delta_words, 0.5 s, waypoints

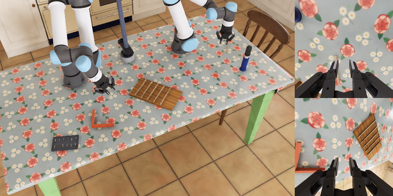R -237 1222 1198, 39 91 18, 82 -43 39, 28. L 538 1281 1739, 0 100 -1, -96 0 30, 28. Camera 2151, -1 73 68, 100 1 0

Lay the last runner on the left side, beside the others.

R right 0 tipaway 0 open 1 L right 39 down 41 away 49 tipaway 1 ccw 1
